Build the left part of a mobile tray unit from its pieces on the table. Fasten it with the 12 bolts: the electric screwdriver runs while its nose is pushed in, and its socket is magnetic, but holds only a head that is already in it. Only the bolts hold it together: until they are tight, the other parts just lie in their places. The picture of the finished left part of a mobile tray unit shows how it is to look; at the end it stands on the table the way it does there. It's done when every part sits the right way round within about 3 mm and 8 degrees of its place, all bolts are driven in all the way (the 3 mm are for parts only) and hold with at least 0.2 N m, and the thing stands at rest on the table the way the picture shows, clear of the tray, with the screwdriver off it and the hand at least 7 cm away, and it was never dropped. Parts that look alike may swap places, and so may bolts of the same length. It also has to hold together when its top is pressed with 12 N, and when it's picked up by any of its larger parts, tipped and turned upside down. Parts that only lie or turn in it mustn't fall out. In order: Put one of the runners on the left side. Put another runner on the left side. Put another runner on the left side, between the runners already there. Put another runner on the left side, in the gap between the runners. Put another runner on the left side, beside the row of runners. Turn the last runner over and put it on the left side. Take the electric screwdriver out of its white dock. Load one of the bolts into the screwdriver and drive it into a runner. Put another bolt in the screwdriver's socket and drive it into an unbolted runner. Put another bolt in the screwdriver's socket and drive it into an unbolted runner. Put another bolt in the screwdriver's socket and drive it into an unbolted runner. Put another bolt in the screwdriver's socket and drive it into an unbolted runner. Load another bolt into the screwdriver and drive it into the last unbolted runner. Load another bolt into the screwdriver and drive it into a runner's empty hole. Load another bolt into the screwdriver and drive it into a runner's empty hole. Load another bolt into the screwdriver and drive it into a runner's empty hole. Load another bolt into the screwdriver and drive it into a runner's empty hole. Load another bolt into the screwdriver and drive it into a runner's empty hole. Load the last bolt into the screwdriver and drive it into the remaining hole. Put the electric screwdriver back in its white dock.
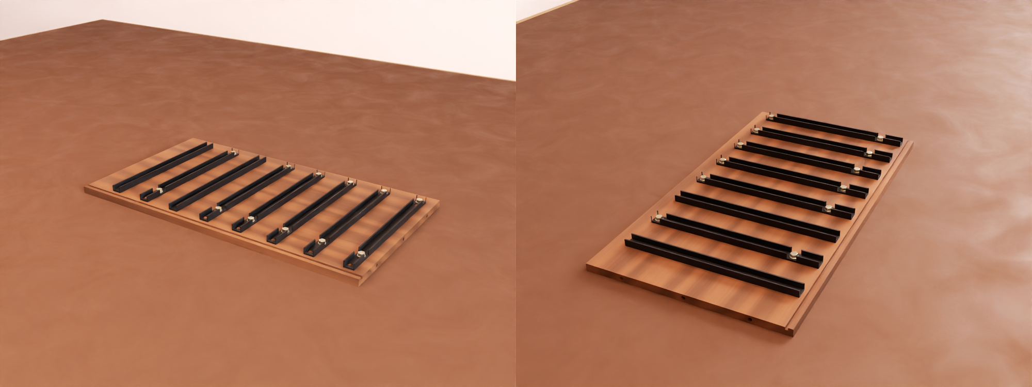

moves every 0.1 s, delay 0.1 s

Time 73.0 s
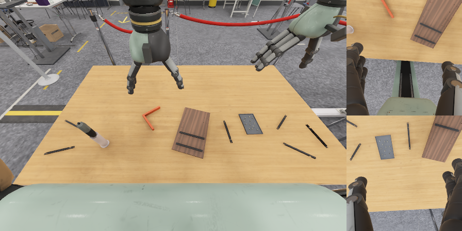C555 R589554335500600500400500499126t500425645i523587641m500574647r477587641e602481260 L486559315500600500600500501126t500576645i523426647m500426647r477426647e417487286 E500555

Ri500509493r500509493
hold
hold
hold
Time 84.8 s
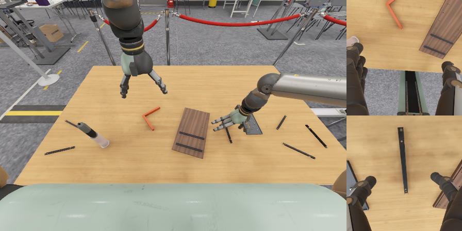C555 R581649327495600500400495496092t500442645i523603629m500551646r477603629e629541280 L470578327500600499600500501126t500576645i523426647m500426647r477426647e409489285 E500555

R498510498t500508500m500489493 L472536521
R499505498500499500500t500509500m500489489 L473537521
R500501499t500509499m500490487 L474538520
Rt500509495m500490491 L474539519
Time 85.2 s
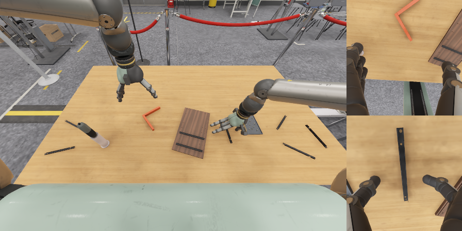C555 R581653327495600499400495495069t500450645i523603629m500536638r477603629e629544281 L458594337500600499600500501126t500576645i523426647m500426647r477426647e404498290 E500555

Rt500509492m500490495 L474539519
Rt500509489m500490498 L476539518e489532514
Rt500509487m500490499 L477542517
Rt500509491m500495500 L478539516
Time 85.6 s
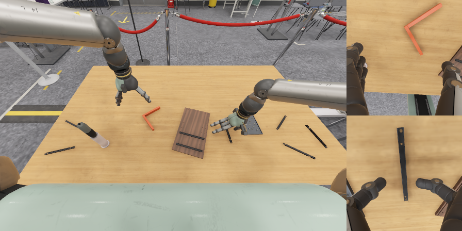C555 R581653327495600499400495495044t500462636i523603629m500524631r477603629e629544281 L448612345500600499600500501126t500576645i523426647m500426647r477426647e399510296 E500555

Rt500508495m500495500 L481533514e492530509
Rt500507499m500495500 L486523510
Rt500506500m500496500 L489516506501500500500
Rt500507501 L495507503
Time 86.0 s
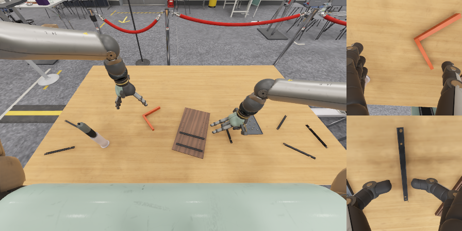C555 R581653327495600499400495495028t500472628i523603629m500517631r477603629e629544281 L440625351500600500600500501126t500576645i523426647m500426647r477426647e396522299 E500555

Rt500506500
Rt500505500
Rt500505500 L500499499
Rt500504500
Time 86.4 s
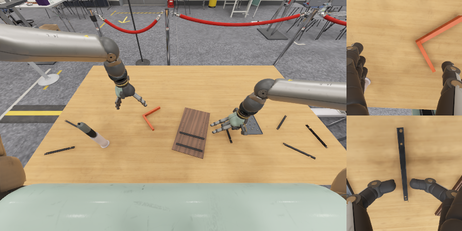C555 R581653327495600499400495495021t500478629i523603629m500516631r477603629e629544281 L440626352500600500600500500126t500576645i523426647m500426647r477426647e396523300 E500555

Rt500501499i500499500m500497499r500499500
Rt500503497i500497503m500492496r500497503
Rt500506496i500494505m500489494r500494505
Rt500501500i500501499m500503501r500501499
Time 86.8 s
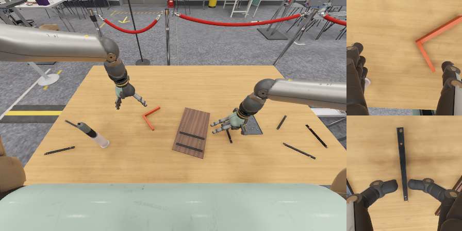C555 R581653327495600499400495495012t500481628i523601630m500511628r477601630e629544281 L440626352500600500600500500126t500576645i523426647m500426647r477426647e396523300 E500555

Rt500500502
Ri500504496r500504496
hold
Ri500504496r500504496
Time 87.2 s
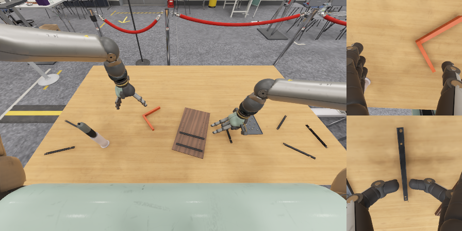C555 R581653327495600499400495495016t500483629i523598633m500516630r477598633e629544281 L440626352500600500600500500126t500576645i523426647m500426647r477426647e396523300 E500555

Ri500504496r500504496
hold
hold
hold
Ri500504496r500504496
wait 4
Ri500504496r500504496
hold
hold
hold
Ri500504497r500504497
hold
hold
Ri500504496r500504496
hold
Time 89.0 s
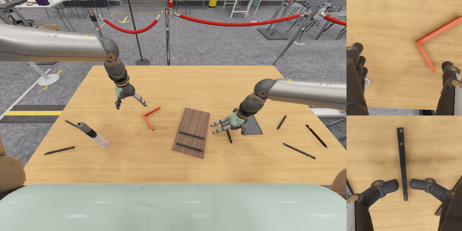C555 R581653327495600499400495495016t500482629i523600632m500516630r477600632e629544281 L440626352500600500600500500126t500576645i523426647m500426647r477426647e396523300 E500555

Ri500504497r500504497
Ri500502498r500502498
Ri500503497r500503497
hold
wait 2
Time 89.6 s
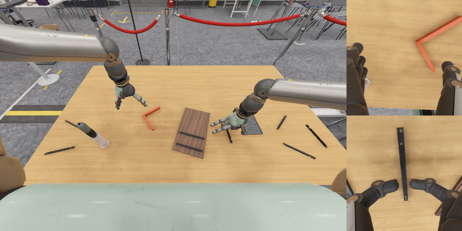C555 R581653327495600499400495495016t500482629i523602629m500516630r477602629e629544281 L440626352500600500600500500126t500576645i523426647m500426647r477426647e396523300 E500555

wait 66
R499500499
hold
R499501499
R499503498e500507501
R499504498
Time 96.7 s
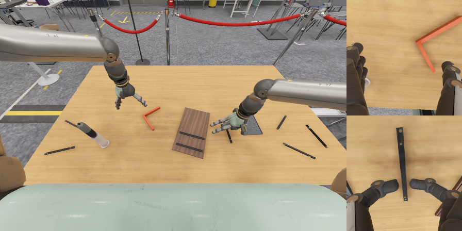C555 R581653327495600499400495495016t500482629i523603629m500516630r477603629e629544281 L440626352500600500600500500126t500576645i523426647m500426647r477426647e396523300 E500555

R499505497500501500500e500509500
R499505498
R499504498
R499504499501500500500
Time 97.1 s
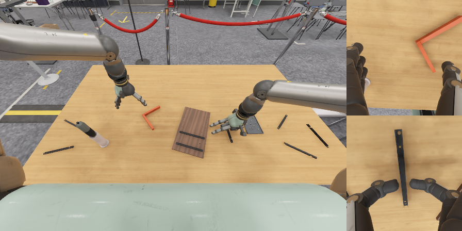C555 R581654326495600499400495495016t500482629i523603629m500516630r477603629e629546280 L440625352500600500600500500126t500576645i523426647m500426647r477426647e396522299 E500555

R499506498
R500506499
R500505499
R499504499
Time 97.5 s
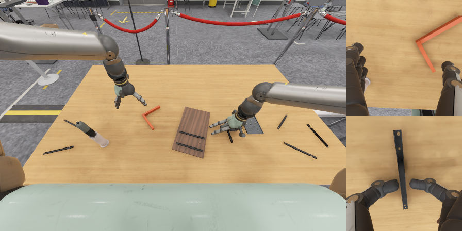C555 R581657326495600500400495495016t500482629i523603629m500516630r477603629e629547281 L440625352500600500600500500126t500576645i523426647m500426647r477426647e396522299 E500555

R499503499
R499499499
hold
hold
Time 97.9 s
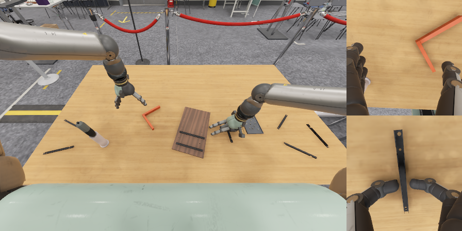C555 R581658326495600500400495495016t500483629i523603629m500516630r477603629e629548281 L440625352500600500600500500126t500576645i523426647m500426647r477426647e396522300 E500555

hold
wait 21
R499498499
hold
R500498499499500500500
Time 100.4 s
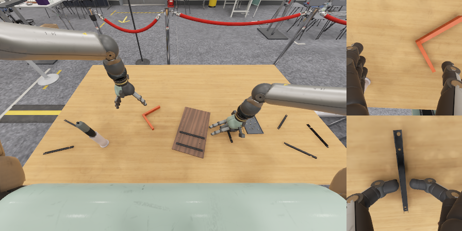C555 R581657326495600500400495495016t500482629i523603629m500516630r477603629e629547281 L440625352500600500600500500126t500576645i523426647m500426647r477426647e396522299 E500555

R500498499
Rt500504500m500496500
Rt500505500
R500499499m500496500
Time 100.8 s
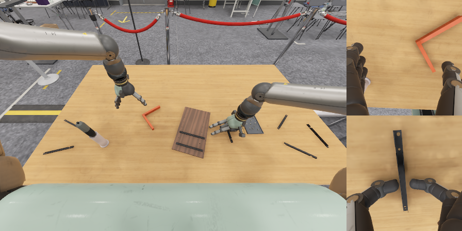C555 R581657326495600499400495495015t500483629i523603629m500515630r477603629e629547281 L440625352500600500600500500126t500576645i523426647m500426647r477426647e396522299 E500555

Rt500504500m500496500
Rt500504500m500496500
Rm500495500
Rt500499499m500500501
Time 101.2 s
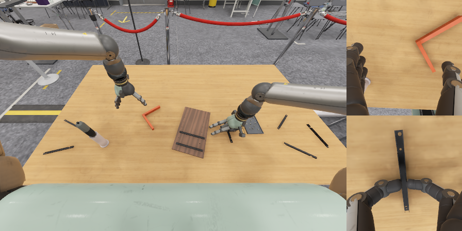C555 R581657326495600499400495495005t500488629i523603629m500510630r477603629e629547281 L440625352500600500600500500126t500576645i523426647m500426647r477426647e396522299 E500555

Rt500501498i500499501m500497498r500499501
Rt500502498i500495504m500495497r500495504
Ri500494505r500494505
Rt500504498i500494505m500494497r500494505
Ri500494505r500494505
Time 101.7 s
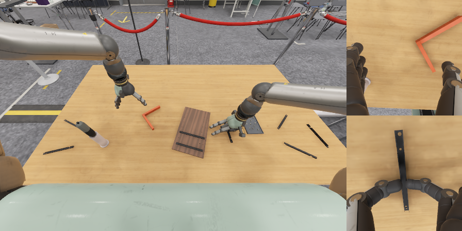C555 R581657326495600499400495495004t500488629i523598633m500510630r477598633e629547281 L440625352500600500600500500126t500576645i523426647m500426647r477426647e396522299 E500555

Ri500494505m500493496r500494505
Ri500493505r500493505
Ri500493504r500493504
Ri500495503r500495503
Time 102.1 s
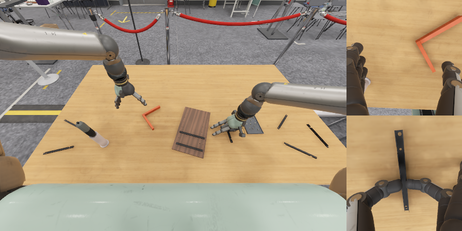C555 R581657326495600499400495495004t500488629i523591639m500510630r477591639e629547281 L440625352500600500600500500126t500576645i523426647m500426647r477426647e396522299 E500555

Ri500494504r500494504
Ri500493504r500493504
Ri500495503r500494503
Rr500496502
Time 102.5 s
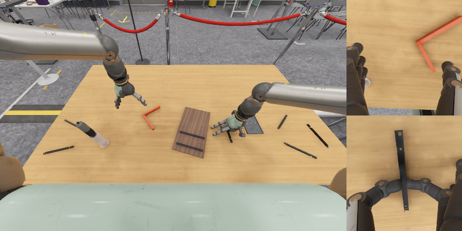C555 R580657326494600499400494495004t500488629i523587641m500509630r477587641e629547281 L440625352500600500600500500126t500576645i523426647m500426647r477426647e396522299 E500555

Ri500496502r500495503
Rr500494503
hold
Ri500495503r500495503
Rr500494503
hold
Ri500496502r500495503
Ri500497501m500493497r500494503
hold
Ri500495502r500495502
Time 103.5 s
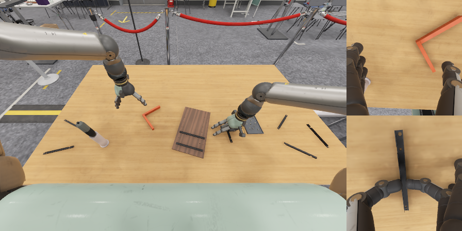C555 R580657326494600499400494495004t500488629i523585642m500509630r477585642e629547281 L440625352500600500600500500126t500576645i523426647m500426647r477426647e396522299 E500555

Rt500505497i500494503r500495503
Ri500493503r500494503
hold
Rr500495503
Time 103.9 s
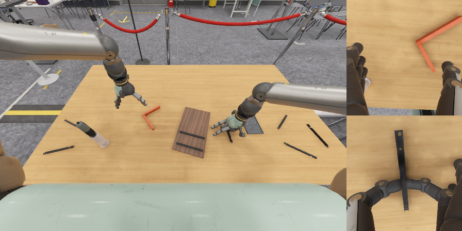C555 R580657326494600499400494495004t500488629i523584642m500509631r477585642e629547281 L440625352500600500600500500126t500576645i523426647m500426647r477426647e396522299 E500555

Rr500495503
hold
Rr500496502
Rr500497502
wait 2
Rr500498501
Rr500499500
hold
Rr500497501
Rr500495502
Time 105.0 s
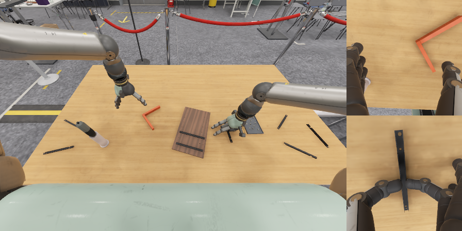C555 R580657326494600499400494495004t500488629i523583642m500509631r477585642e629547281 L440625352500600500600500500126t500576645i523426647m500426647r477426647e396522299 E500555

Rr500494503
R501499499r500493503
R501497499
R501492499r500494503
R500486500
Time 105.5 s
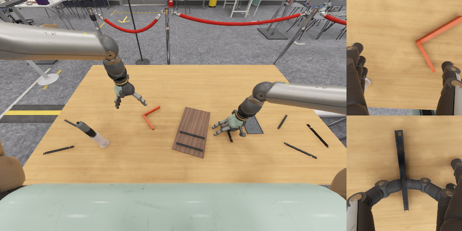C555 R581656326494600499400494495004t500488629i523580644m500509631r477581643e629547281 L440625352500600500600500500126t500576645i523426647m500426647r477426647e396522299 E500555

R497481502501498499500i500498501
R494479504500495499500
R489481508500491500500
R485484512500488500500
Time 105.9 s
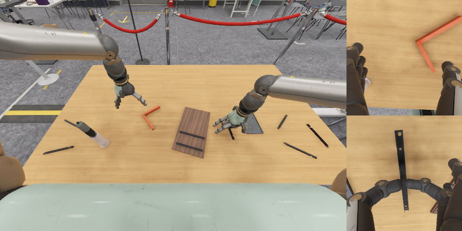C555 R579648328495600499401495490004t500488629i523578645m500509631r477578645e629544281 L440625352500600500600500500126t500576645i523426647m500426647r477426647e396522299 E500555

R482488515500485500500
R479490518500483500500
R477491518500482500500e477491525
R478492517500482500500
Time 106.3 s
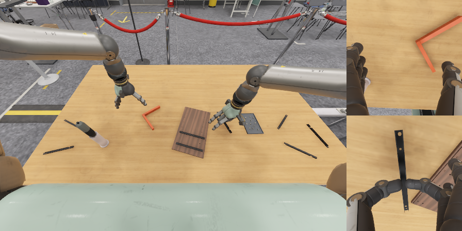C555 R571643335495600498406495467004t500488629i523577645m500509631r477578645e623541288 L440625352500600500600500500126t500576645i523426647m500426647r477426647e396522299 E500555

R479494516500482500500
R479495516501482500500
R479496517501482500500m500493496
R479497517500482500500
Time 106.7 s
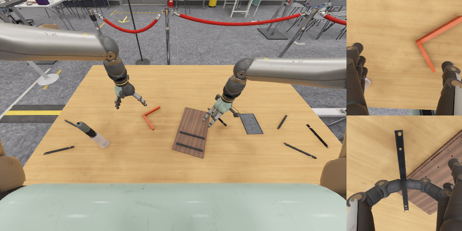C555 R562641342496600497418495443004t500488629i523577645m500509631r477578645e614539297 L440625352500600500600500500126t500576645i523426647m500426647r477426647e396522299 E500555

R479498517500482500500
R479499517501483500500
R479499517501483500500e471496516
R479499517500482500500
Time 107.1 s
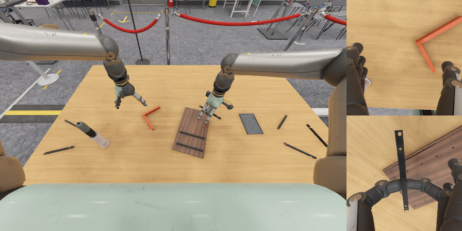C555 R553641350497600496437495423004t500488629i523577645m500509631r477578645e603537304 L440625352500600500600500500126t500576645i523426647m500426647r477426647e396522299 E500555

R479500517500482500500
R479502517501483500500
R482506515501485500500
R484509512501487500500
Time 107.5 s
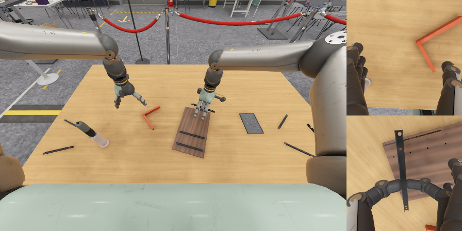C555 R544641358498600495459495409004t500488629i523577645m500509631r477578645e590535310 L440624352500600500600500500126t500576645i523426647m500426647r477426647e396521299 E500555

R489513509500491500500
R494514505500494500500
R498512502
R500509500
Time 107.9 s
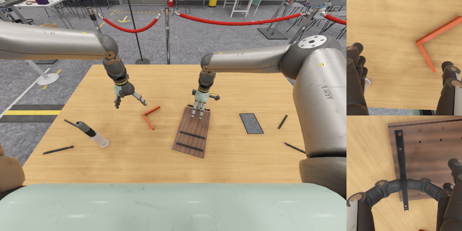C555 R539647362499600495471495404004t500488629i523577645m500509631r477578645e582539314 L440624352500600500600500500126t500576645i523426647m500426647r477426647e396521299 E500555

hold
hold
hold
hold
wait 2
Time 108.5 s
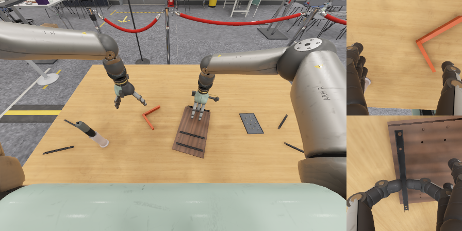C555 R539649362499600495471495404004t500488629i523577645m500509631r477578645e581540314 L440624352500600500600500500126t500576645i523426647m500426647r477426647e396521299 E500555

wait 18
Rt500504498m500494496
R501503499500500501500t500503498m500495497
R501507499i500502500r500502499
R502509499i500504499m500496498r500503498
R501509500500499501500i500505498r500505498
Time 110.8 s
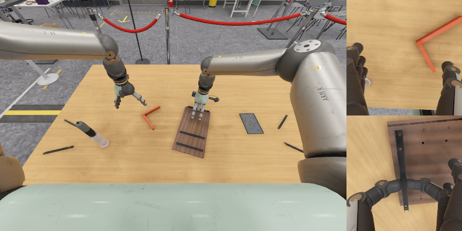C555 R539650362498600495471495404004t500488629i523578645m500509631r477578645e582542314 L440624352500600500600500500126t500576645i523426647m500426647r477426647e396521299 E500555

R501507499t500502499i500505497m500497498r500506497
R501505498i500505497r500506497
Ri500505497r500505497
Ri500504498r500504498
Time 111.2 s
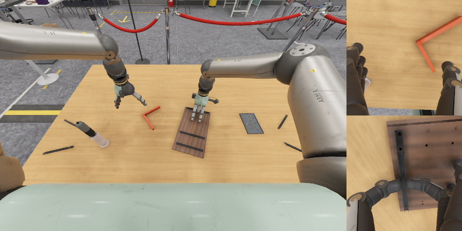C555 R540654362497600495472494404004t500488629i523584642m500509631r477584642e582544314 L440624352500600500600500500126t500576645i523426647m500426647r477426647e396521299 E500555

Ri500503498r500503498
Ri500502499r500502499
Ri500502499m500498499r500502499
Ri500502499
hold
